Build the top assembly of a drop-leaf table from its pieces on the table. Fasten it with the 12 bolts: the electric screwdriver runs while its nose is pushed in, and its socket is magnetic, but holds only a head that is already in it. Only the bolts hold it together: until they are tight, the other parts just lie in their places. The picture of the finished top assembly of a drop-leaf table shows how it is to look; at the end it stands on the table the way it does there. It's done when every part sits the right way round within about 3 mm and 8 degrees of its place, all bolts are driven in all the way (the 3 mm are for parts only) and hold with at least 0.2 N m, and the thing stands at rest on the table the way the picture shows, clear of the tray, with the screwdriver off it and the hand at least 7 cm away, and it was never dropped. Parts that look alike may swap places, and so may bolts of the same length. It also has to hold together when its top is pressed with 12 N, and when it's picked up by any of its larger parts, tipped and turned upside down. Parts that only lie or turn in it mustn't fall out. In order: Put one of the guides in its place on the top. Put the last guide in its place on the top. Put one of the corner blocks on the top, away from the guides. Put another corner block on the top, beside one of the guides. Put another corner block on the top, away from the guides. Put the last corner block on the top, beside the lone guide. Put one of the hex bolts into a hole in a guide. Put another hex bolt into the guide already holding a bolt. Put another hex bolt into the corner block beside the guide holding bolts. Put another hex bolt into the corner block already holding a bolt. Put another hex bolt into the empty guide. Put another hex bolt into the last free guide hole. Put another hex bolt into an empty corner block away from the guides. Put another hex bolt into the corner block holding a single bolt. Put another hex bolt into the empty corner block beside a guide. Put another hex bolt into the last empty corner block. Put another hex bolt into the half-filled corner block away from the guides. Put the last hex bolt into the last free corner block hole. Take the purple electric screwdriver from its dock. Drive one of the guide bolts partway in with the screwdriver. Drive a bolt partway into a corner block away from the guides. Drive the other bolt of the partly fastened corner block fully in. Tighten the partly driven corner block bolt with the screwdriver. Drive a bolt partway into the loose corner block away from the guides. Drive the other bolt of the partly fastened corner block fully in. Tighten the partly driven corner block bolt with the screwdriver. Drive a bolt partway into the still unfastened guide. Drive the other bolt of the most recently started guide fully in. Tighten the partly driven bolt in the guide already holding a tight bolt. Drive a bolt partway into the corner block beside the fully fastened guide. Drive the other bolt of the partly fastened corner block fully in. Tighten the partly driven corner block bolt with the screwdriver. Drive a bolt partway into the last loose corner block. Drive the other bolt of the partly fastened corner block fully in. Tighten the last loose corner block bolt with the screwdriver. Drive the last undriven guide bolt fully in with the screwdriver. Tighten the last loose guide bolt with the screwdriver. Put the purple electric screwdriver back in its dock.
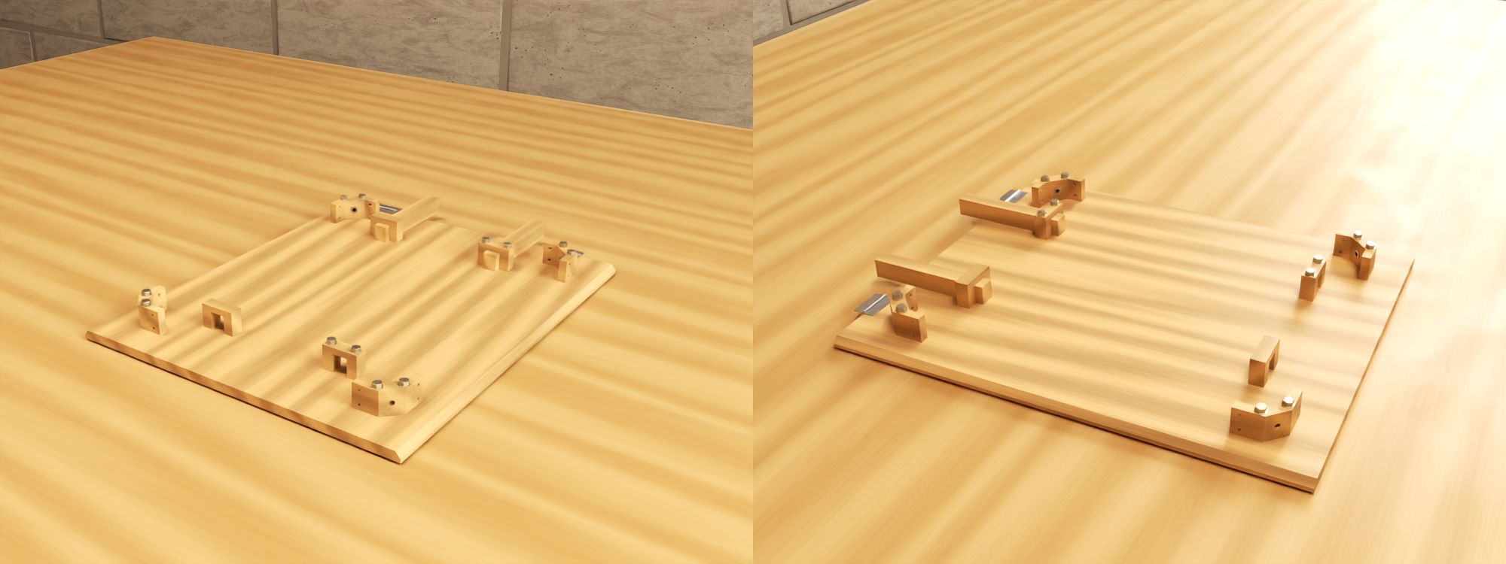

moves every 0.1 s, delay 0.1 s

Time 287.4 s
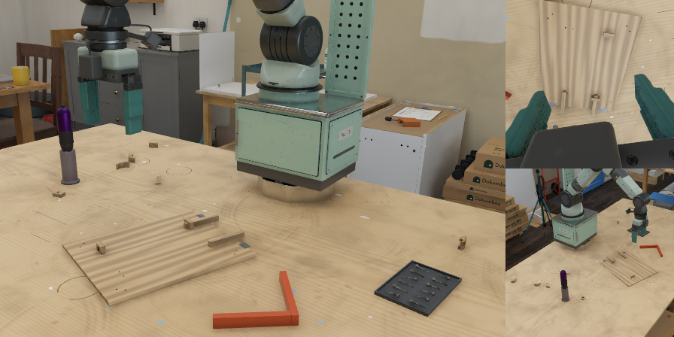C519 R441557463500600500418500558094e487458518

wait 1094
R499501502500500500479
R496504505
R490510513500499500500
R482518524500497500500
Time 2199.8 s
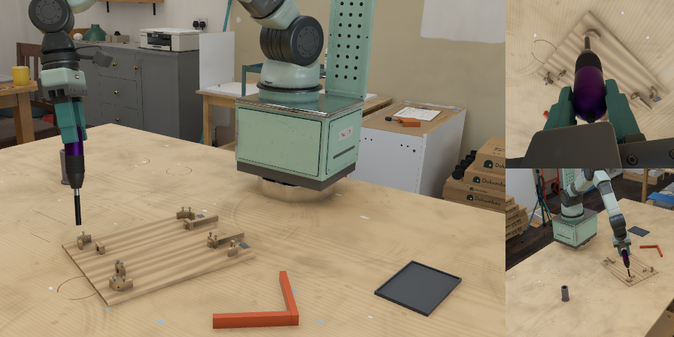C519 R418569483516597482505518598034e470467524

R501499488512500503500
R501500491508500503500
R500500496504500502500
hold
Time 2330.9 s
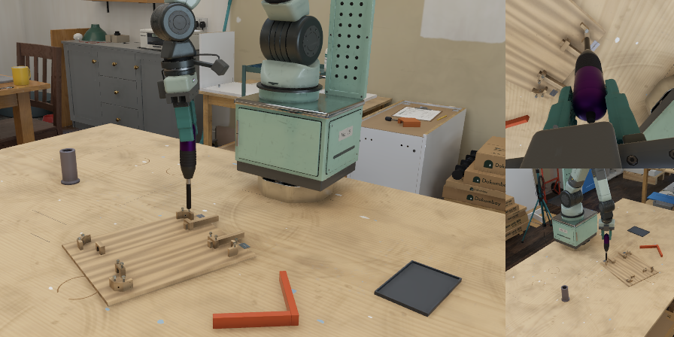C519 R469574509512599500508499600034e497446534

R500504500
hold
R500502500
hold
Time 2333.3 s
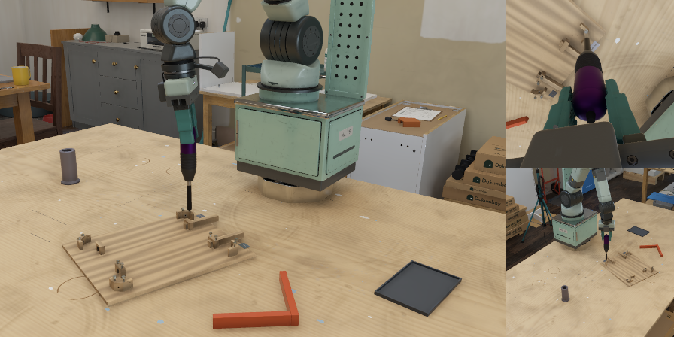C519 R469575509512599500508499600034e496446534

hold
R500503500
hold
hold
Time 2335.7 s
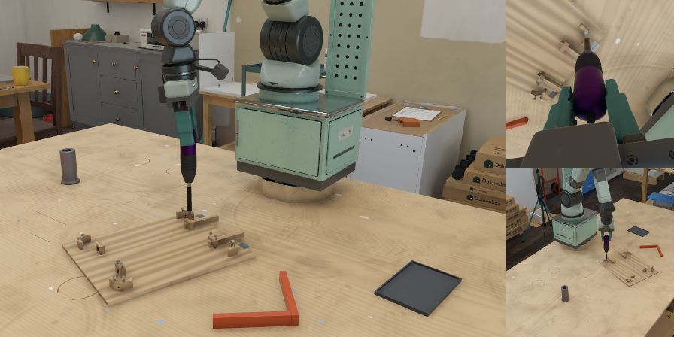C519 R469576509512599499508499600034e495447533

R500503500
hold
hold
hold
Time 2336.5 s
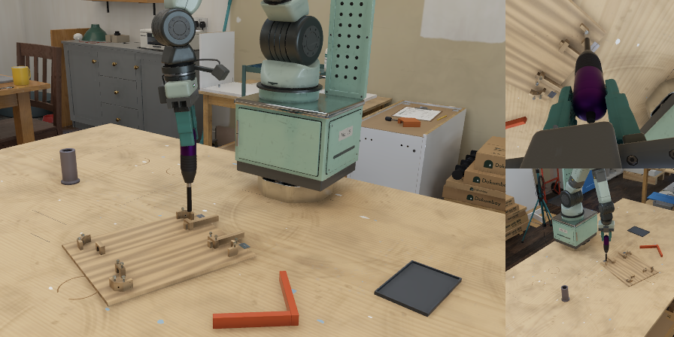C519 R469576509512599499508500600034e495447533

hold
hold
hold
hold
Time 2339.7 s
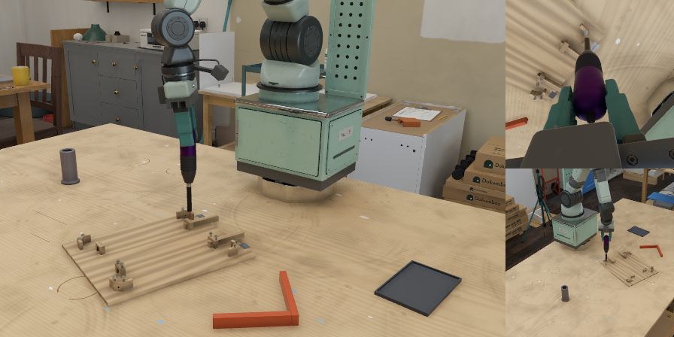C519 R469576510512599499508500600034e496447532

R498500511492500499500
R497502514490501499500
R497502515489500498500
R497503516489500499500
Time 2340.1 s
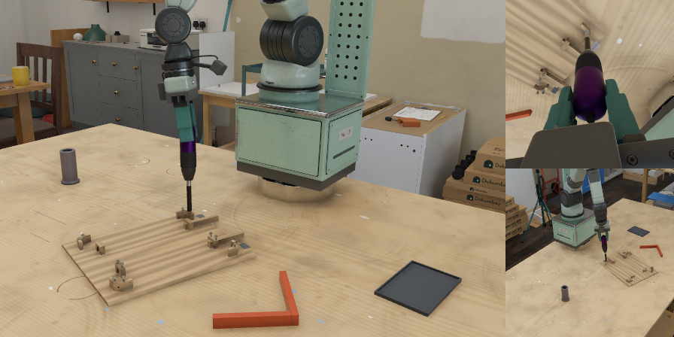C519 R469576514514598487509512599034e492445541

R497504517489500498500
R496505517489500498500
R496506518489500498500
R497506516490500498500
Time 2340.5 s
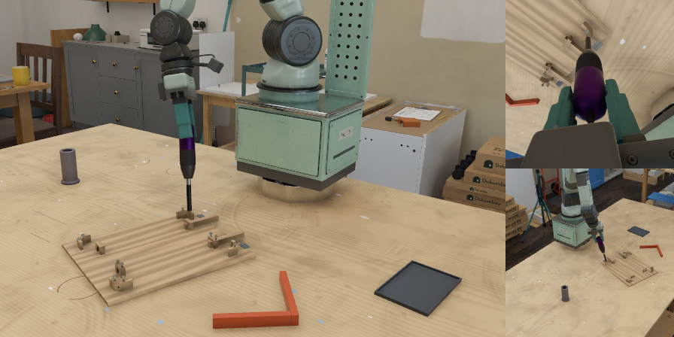C519 R467577520517594471509528595035e484446553

R497505514491500498500
R498504511492500499500
R499503508494500499500
R499500505
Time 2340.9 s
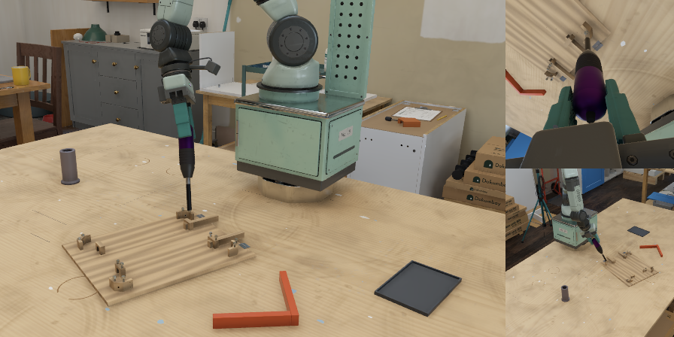C519 R466579526519589458510541591034e477449564

R499496502
R501490495504500501500
R503484488509500502500
R504482484511500502500
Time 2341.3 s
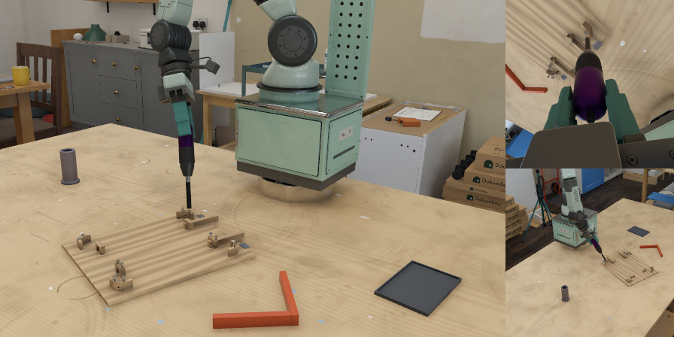C519 R466577527519588457511541590034e478448564

R502484485510500502500
R500486484511501502500
R497487482513501502500
R495489478515501503500
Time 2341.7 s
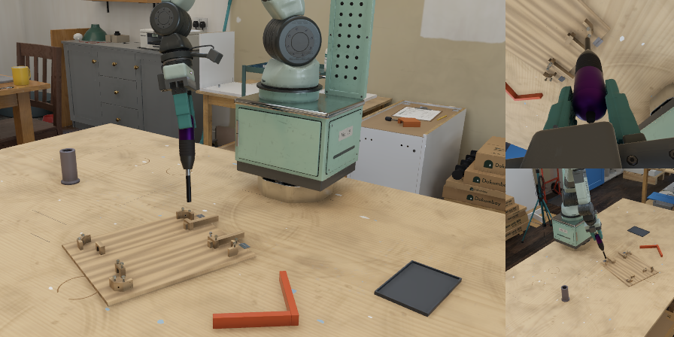C519 R467571521516595472510527596034e490443554

R493494478516501503500
R493498480514501503500
R495501485510501503500
R498502491506501502500
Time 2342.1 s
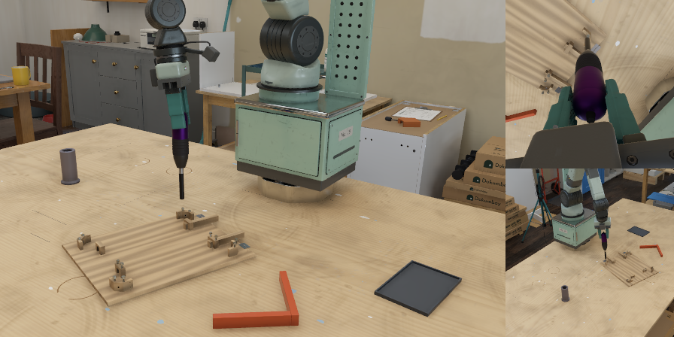C519 R464568512512599494510505599034e496443542

hold
hold
hold
hold
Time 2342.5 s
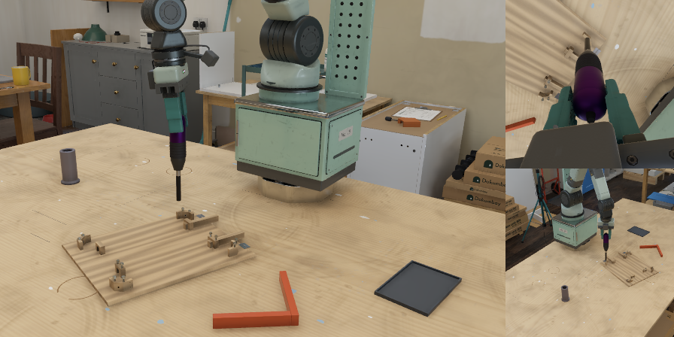C519 R464569510510599499511500599034e496444539

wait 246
R502500500
R505501500
R506504501
R504507501
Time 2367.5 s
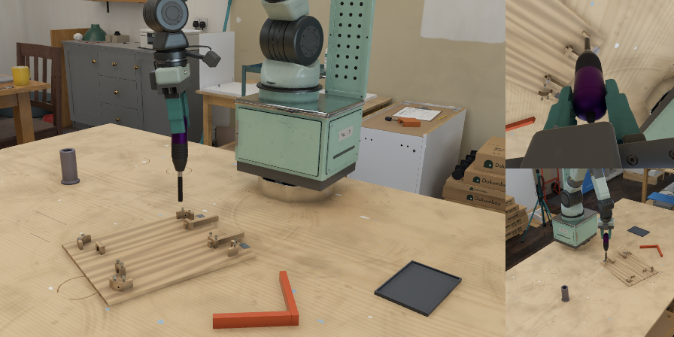C519 R465570510510599499511500599034e496444539

R502507500
R501505500
R500502500
R500501500
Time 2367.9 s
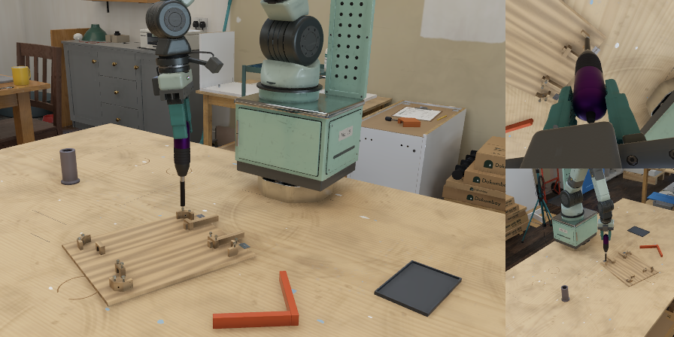C519 R466573510511599499511500599034e495445537

hold
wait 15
R500500500
R500502500
R500503500
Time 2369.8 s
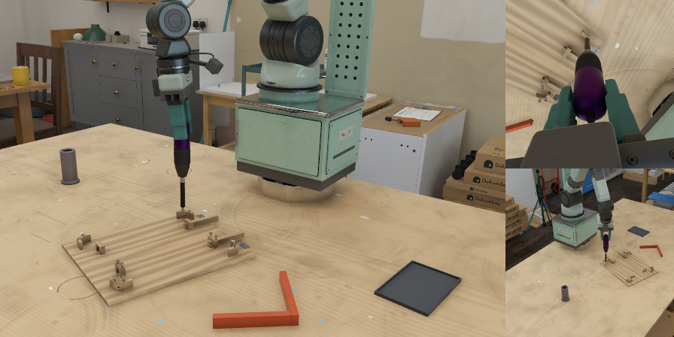C519 R466573510510599499511500599034e494445537

R500503500
R500503500
R500504500
hold
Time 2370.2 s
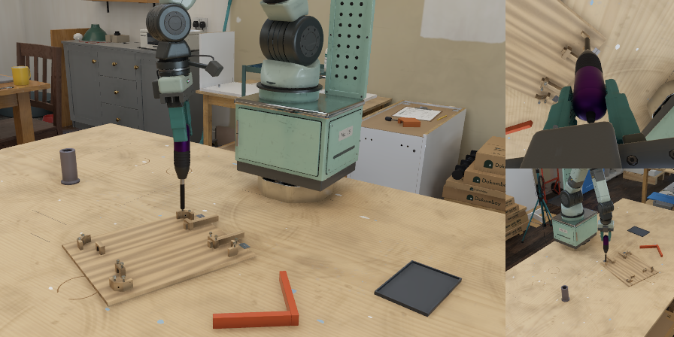C519 R466574510510599499511500599034e493446536

R500502500
R500502500
hold
R500503500
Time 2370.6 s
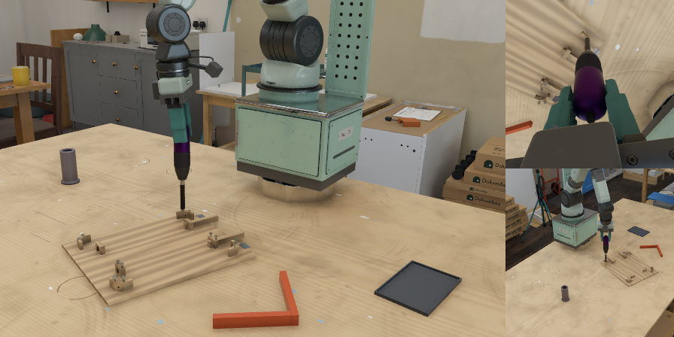C519 R466575510511599499511500599034e493446536

hold
hold
hold
hold
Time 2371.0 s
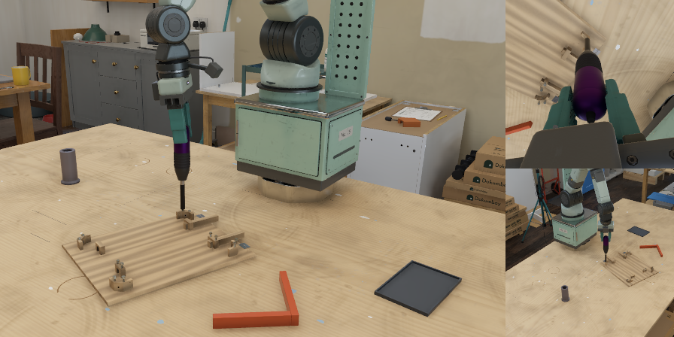C519 R466575510511599499511500599034e493446536

R500503500
hold
hold
hold
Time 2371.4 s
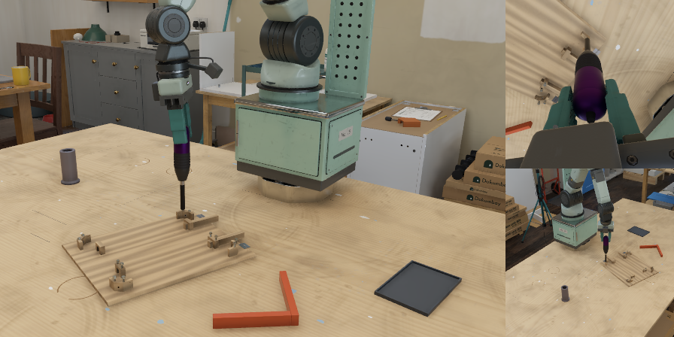C519 R466575510511599499511500599034e493447536

hold
hold
hold
hold
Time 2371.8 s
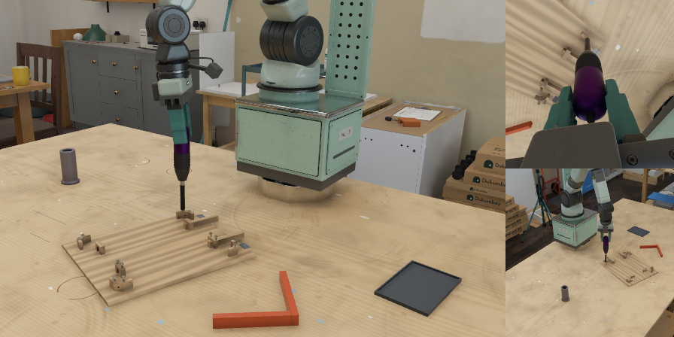C519 R466575510511599499511500599034e493447536

hold
hold
hold
hold
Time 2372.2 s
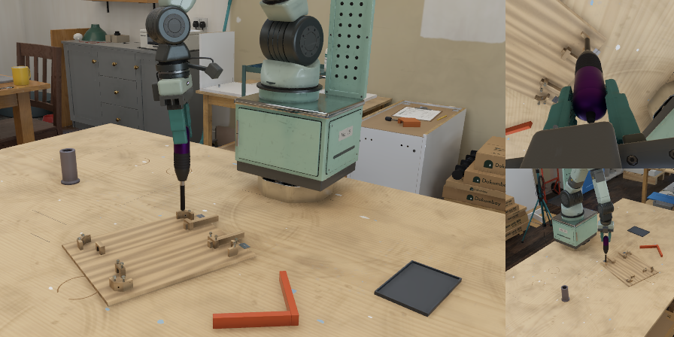C519 R466575510511599499511500599034e493447536

R500503500
hold
hold
hold
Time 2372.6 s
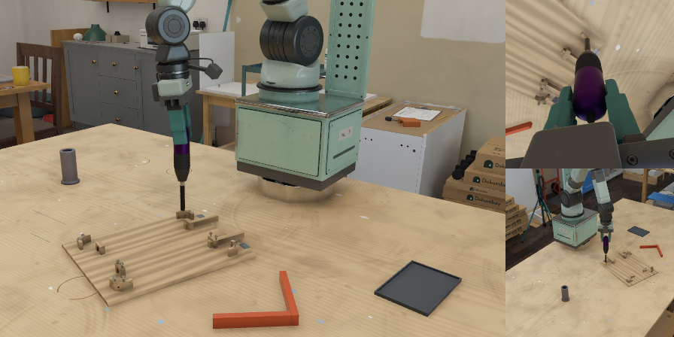C519 R466576510511599499511500599034e492447535

hold
R500503500
hold
hold
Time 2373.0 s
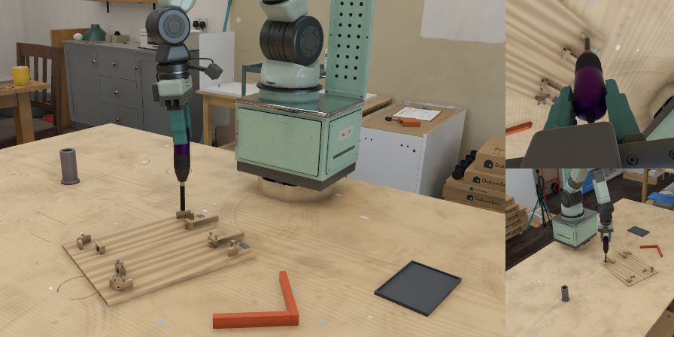C519 R466576510511599499511500599034e492447535

hold
hold
hold
R500503500
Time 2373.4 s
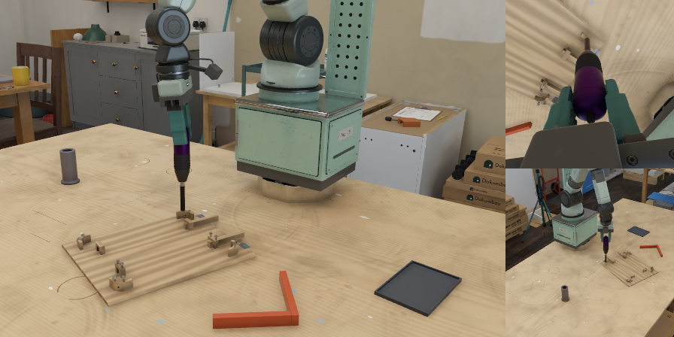C519 R466576510511599499511500599034e492447535

hold
hold
hold
hold
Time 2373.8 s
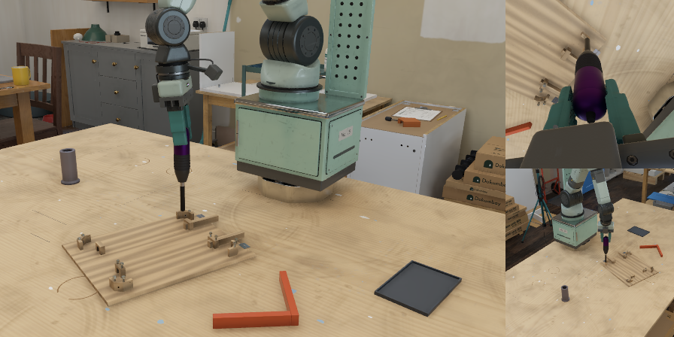C519 R466576510511599499511500599034e492447535

hold
R500503500
hold
hold
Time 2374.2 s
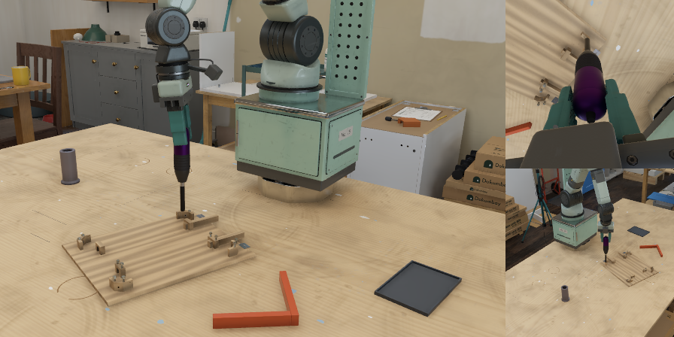C519 R466576510511599499511500599034e492447535

hold
hold
hold
hold
R500503500
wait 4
Re504502492
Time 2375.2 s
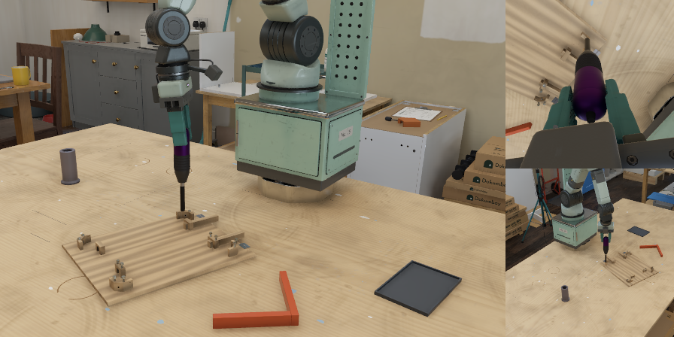C519 R466576510511599499511500599034e492447535

hold
hold
hold
hold
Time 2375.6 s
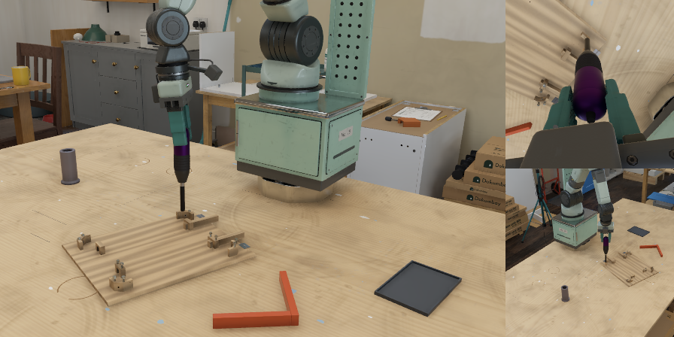C519 R466576510511599499511500599034e493447533

hold
hold
hold
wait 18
R501501498501500501500
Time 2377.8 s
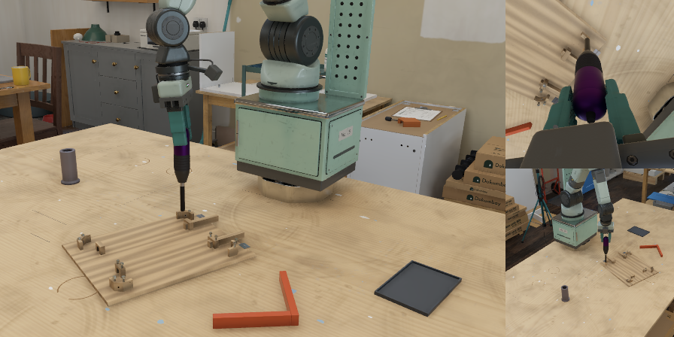C519 R466576510511599499511500599034e493447533

R501498496503500501500
R502497492506500501500
R502499489508500501500
R503501486510500502500
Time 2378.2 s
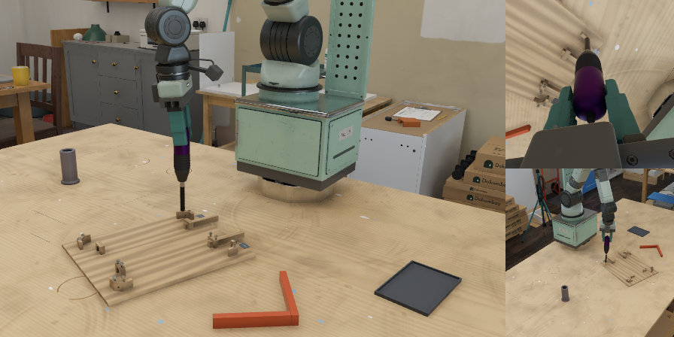C519 R466575508510599505511494599034e495447531

R503501484510500502500
R503502483510500502500
R503503482511500502500
R503504482511499502500
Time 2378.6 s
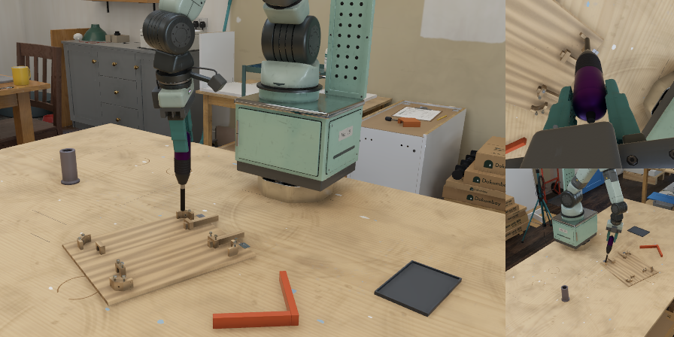C519 R467576502507597521511478597034e500452520

R502504483511499502500
R502504484510500502500
R502504485509500501500
R502503488507500501500
